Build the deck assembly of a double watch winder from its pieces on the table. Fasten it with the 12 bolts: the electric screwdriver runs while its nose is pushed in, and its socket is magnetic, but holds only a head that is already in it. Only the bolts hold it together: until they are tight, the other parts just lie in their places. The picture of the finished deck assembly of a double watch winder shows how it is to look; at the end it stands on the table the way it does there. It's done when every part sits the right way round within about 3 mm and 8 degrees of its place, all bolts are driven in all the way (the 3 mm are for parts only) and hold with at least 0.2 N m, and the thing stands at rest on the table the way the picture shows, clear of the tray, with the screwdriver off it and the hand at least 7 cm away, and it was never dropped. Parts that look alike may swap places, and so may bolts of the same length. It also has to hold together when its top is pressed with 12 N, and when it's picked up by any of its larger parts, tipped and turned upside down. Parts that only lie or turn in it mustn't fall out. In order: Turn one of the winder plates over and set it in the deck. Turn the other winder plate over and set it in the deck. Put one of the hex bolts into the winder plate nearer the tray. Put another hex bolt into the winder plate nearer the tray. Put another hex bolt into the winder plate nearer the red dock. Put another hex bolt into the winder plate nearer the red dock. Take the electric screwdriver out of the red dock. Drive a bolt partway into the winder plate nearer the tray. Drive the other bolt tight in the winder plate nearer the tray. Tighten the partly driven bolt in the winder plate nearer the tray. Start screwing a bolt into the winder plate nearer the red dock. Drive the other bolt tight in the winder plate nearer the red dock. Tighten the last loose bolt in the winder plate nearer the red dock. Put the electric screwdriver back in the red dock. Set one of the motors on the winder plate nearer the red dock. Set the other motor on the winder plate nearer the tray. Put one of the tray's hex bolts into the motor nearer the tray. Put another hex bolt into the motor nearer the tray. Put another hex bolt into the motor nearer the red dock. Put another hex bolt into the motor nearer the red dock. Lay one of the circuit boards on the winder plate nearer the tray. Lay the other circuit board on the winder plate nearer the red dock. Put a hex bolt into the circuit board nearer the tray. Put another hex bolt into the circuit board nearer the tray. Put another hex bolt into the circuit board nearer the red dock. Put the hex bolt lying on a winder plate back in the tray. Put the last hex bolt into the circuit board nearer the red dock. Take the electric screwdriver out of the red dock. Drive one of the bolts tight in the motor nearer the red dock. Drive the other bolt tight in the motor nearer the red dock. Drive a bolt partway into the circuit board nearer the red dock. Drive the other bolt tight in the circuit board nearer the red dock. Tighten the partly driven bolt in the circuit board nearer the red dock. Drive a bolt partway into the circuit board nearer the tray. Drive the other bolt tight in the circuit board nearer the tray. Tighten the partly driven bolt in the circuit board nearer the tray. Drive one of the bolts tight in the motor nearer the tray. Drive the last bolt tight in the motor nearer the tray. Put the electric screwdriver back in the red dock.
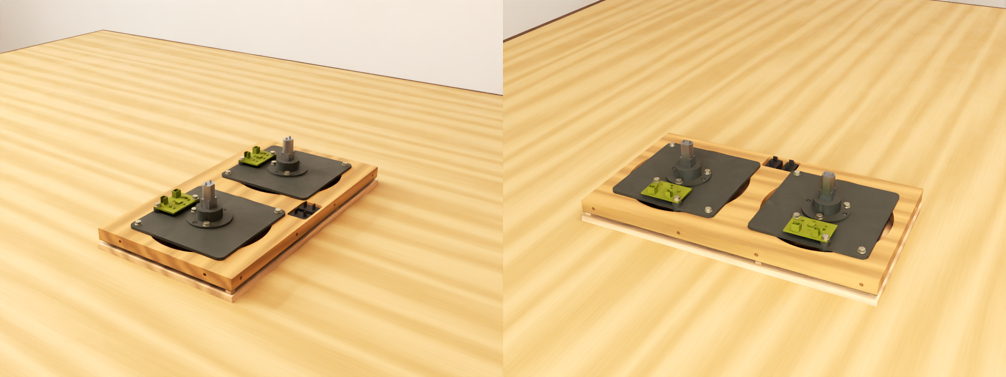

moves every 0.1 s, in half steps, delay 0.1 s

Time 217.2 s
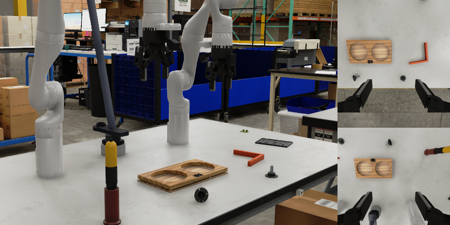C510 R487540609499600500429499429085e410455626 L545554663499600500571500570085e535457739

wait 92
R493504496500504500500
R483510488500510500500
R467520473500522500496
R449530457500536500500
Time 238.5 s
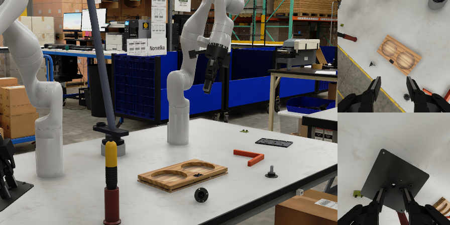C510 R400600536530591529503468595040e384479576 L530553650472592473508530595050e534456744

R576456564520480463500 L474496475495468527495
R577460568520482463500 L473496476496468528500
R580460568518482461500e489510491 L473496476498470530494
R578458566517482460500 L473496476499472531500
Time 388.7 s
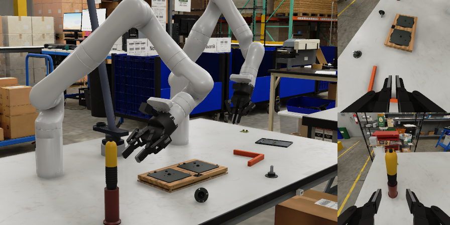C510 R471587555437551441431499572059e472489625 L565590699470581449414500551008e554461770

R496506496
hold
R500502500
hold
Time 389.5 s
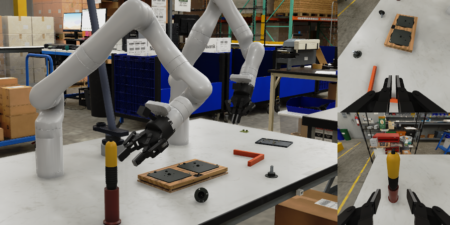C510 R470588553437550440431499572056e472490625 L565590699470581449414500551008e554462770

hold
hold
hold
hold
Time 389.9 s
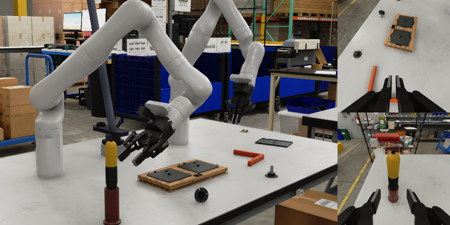C510 R470588553437550440431499572056e472490625 L565590699470581449414500551008e554462770

hold
hold
hold
hold
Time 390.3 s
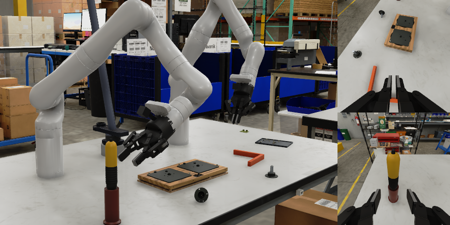C510 R470588553437550440431499572056e472490625 L565590699470581449414500551008e554462770

R497502497
R493504493
R485510484
R478516477e500502494
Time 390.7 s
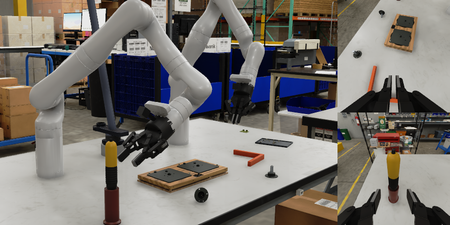C510 R470589552437550440431499572056e472490624 L565590699470581449414500551008e554462770

R473520474
R474520472
R474520475
R475520476
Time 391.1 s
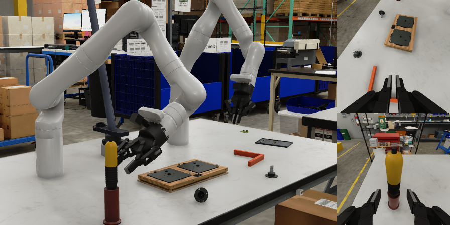C510 R464593546437550440431499572056e472491621 L565590699470581449414500551008e554462770

R479516481
R482512484
R490508490
R495506494
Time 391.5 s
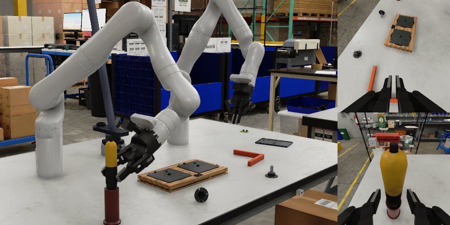C510 R460596543437550440431499572056e472493619 L565590699470581449414500551008e554462770

R496502498
hold
R500500500
hold
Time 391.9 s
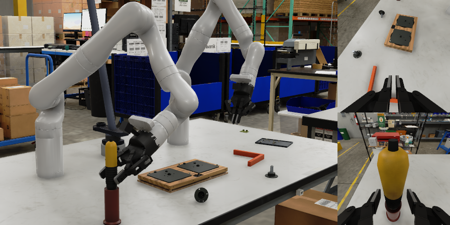C510 R459597542437550440431499572056e472493618 L565590699470581449414500551008e554462770

R500500500500500500460
R500500500500500500460
R500500500500500500460
R500500500500500500460
R499500501500500500469
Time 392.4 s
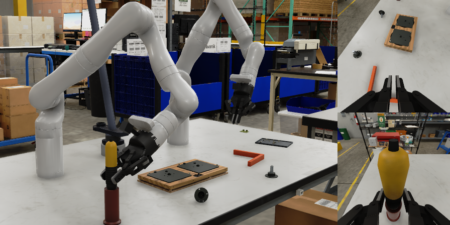C510 R459597542437550440431499572031e472493618 L565590699470581449414500551008e554462770

hold
hold
hold
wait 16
R500498500 L494502497
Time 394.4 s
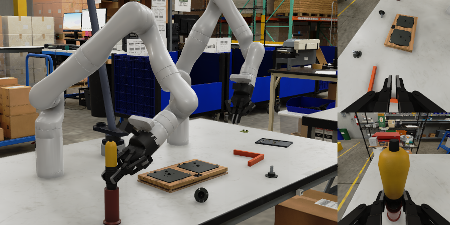C510 R459597542437550440430499572031e472492619 L565590699470581449414500551008e554462770

R500494500 L488508490499502501500
R500482500 L474514478497508503500
R500464500 L459524462496512504500
R501446501 L442530450496514504503
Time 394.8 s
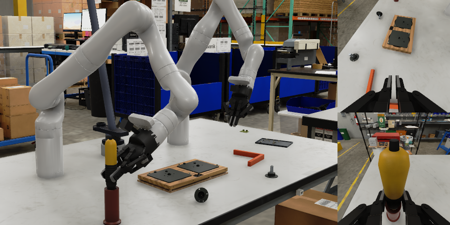C510 R459593542437550440431499572031e470490619 L559593694466579449416499555008e560464769

R500428500 L438532445493514504503
R500414500 L437532444493516504503
R501410499 L436534442493516504497
R505418506500504497500 L433534442493516507500e568552453
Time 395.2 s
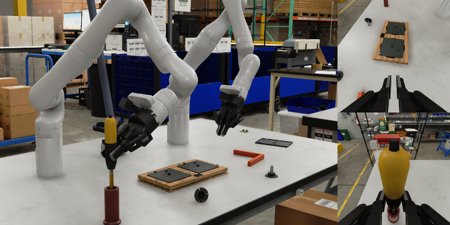C510 R459577542438550440430499572031e462480622 L546600682457575450424499565005e574473762

R513434520502510490500 L436534442493514507500
R527458541501520480500 L444534448493512504500
R545484560502534470500 L459536462494508503500
R560504576504544463500 L474538475496504501500
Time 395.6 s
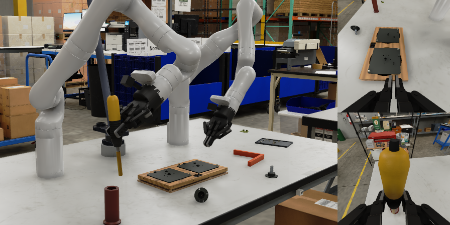C510 R465567550438560450442507581031e456476624 L533608671449571451430499571005e588485751

R565514582506548462500 L488538484
R565516582507552463500 L493534490
R566514580508554465500 L497524494
R565514579508556468500 L499514499
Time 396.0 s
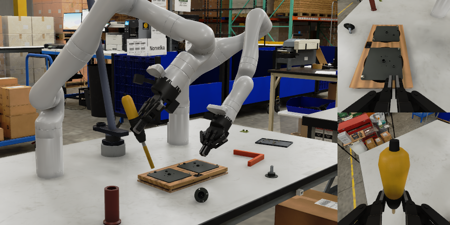C510 R479569568443578475479515597031e459478622 L531615669449571451431500572005e596495749

R564516583509558472500
R562516584512560475500
R563514586512560478500
R565514587515560481500
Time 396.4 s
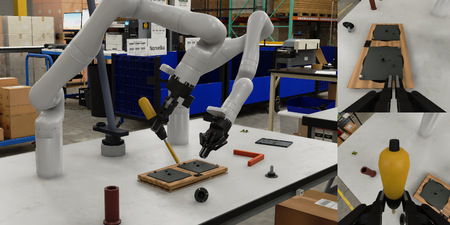C510 R492572586454589504524508597031e462481620 L531616669449571451430500572005e596496749

R565514587516562485500
R565514584517562489500
R565512584519562491500
R565512584521562494500
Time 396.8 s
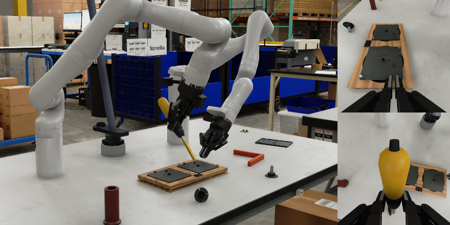C510 R506575604470590531564495577031e464484617 L531616669449571451430500572005e596496749

R565512584524562497500
R563512586528560501500
R564512583530560502500
R564514583530560505500e507508496
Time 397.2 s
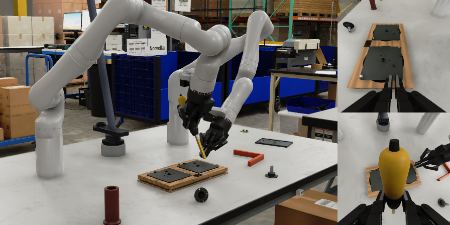C510 R519577622489582556590484540031e464485615 L531616669449571451430500572005e596496749

R565512584532558508500
R565510587535554511500
R565510584538552514500
R562512579538548514500
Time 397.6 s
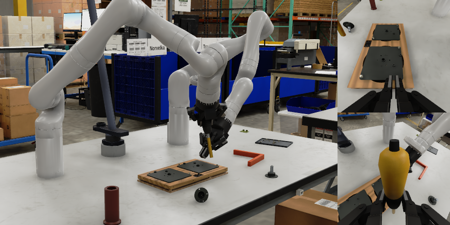C510 R533580641509566575599488499031e467488615 L531616669449571451430500572005e596496749

R557514570536542513500
R543520553529534511500
R524530529518520508500
R511528512508510503500
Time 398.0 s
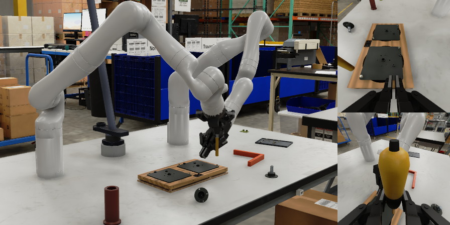C510 R542584652523551583597498474031e470493613 L531616669449571451430500572005e596496749

R503520503
R500508500
R499504499
hold
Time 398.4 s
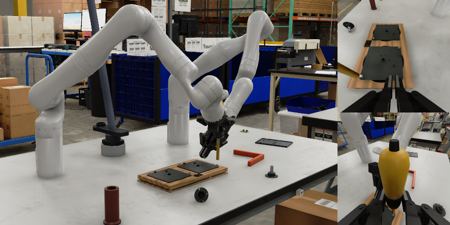C510 R542586653524550583596499473031e471494612 L531616669449571451430500572005e596496749

R500500500
hold
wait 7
R500502494504500502500
R502508485508500503500 L500504500
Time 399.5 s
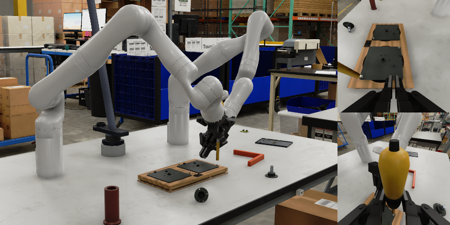C510 R543586653524549584596500473031e471495611 L531616669449571451430500572005e596496749

R502514479513500505500 L501508499
R503510483514500503500 L501512499
R503508489511500503500 L500512500
R503506494507500502500 L499512501
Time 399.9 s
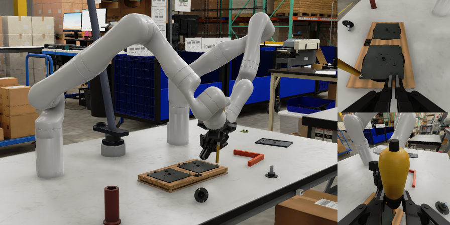C510 R543589649523542588596505473031e474502606 L532618669449571451430500572005e598499748

R500506497 L500510500
R500506500 L501510499
R500504500 L501510499
R497504500 L501512499
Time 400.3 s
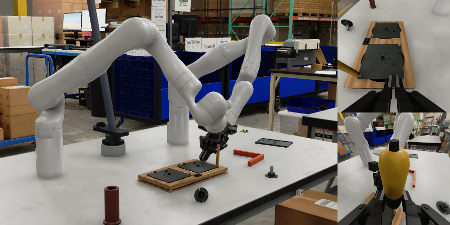C510 R543590649523541588596505473031e475504605 L531619669449570451431500572005e599501749

R497506500 L501514499
R497512500
hold
R499512501
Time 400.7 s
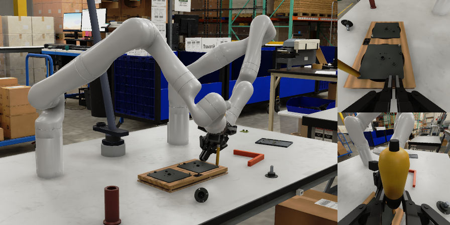C510 R543591649523541588596505473031e475504604 L531619669449570450431500572005e599501749

R497510503500500503500
hold
R496506501
hold
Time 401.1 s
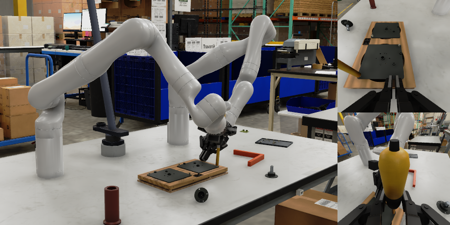C510 R543591649523541588596505473031e475504604 L531619669449570450431500572005e599501749

R496506504496500501500e504498513
R494506511492500500500
R492506515487500498500
R491508517486498497500
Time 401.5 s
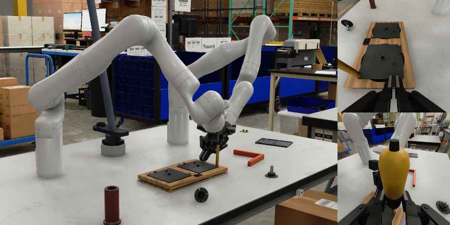C510 R542591650524545586596501472031e474500608 L531619669449570450431500572005e599501749

R492508512489498500500
hold
hold
hold
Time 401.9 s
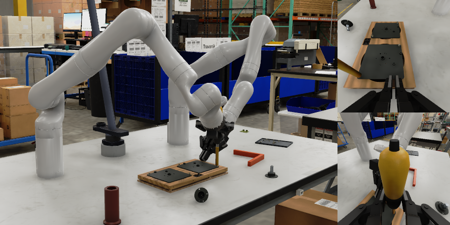C510 R542591652524549584596498473031e473497611 L531619669449570450431500572005e599501749

R497508500500500503500
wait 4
R497512500
R497514500
R497514500
R497514500
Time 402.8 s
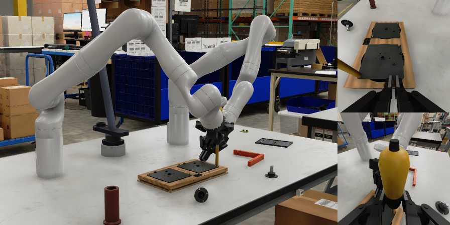C510 R542592652524549584596498473031e473497611 L531619669449570450431500572005e599501749

hold
R496516501
R494516500
hold
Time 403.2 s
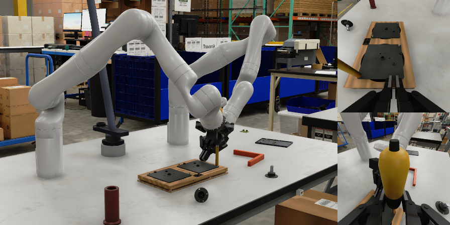C510 R542592652525549584596498473031e473497610 L531619669449570450431500572005e599501749

R496514498
hold
R497514500
hold
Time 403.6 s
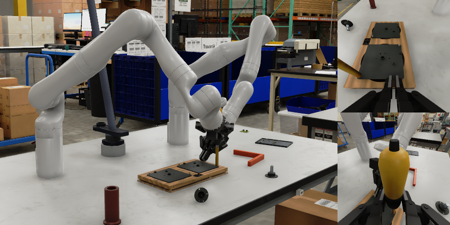C510 R542592652525549584596498473031e473498610 L531619669449570450431500572005e599501749

R499508501
R499504501
R499500501
R499500501
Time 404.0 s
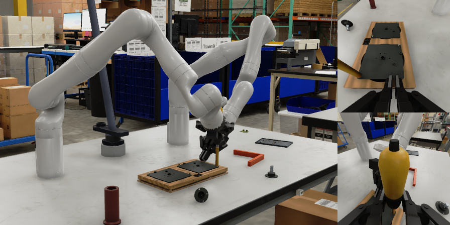C510 R542591652524549584596499473031e473497611 L531619669449570450431500572005e599501749

hold
hold
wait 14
R499500501
R500496503
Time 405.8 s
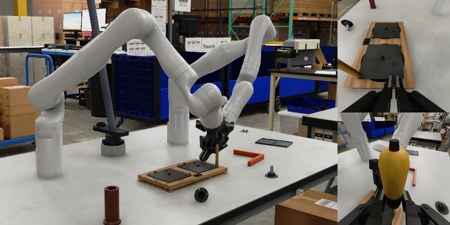C510 R542591652524549584596498473031e473497611 L531619669449570450431500572005e599501749

R500494503
hold
hold
R500496500
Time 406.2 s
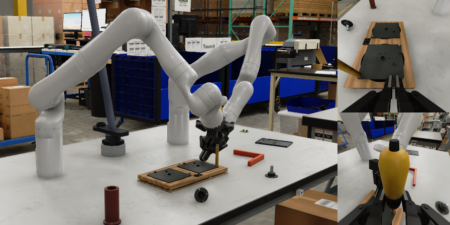C510 R542591652524550583596499473031e473497611 L531619669449570450431500572005e599501749

hold
hold
hold
R499498501
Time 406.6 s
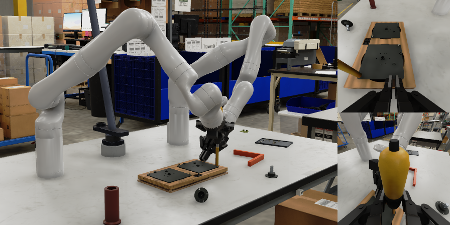C510 R542591652524549584596499473031e473497611 L531619669449570450431500572005e599501749

hold
hold
hold
hold
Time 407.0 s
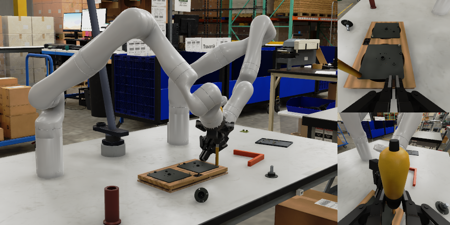C510 R542591652524550583596499473031e473497611 L531619669449570450431500572005e599501749

R499498499
hold
R501498499
hold
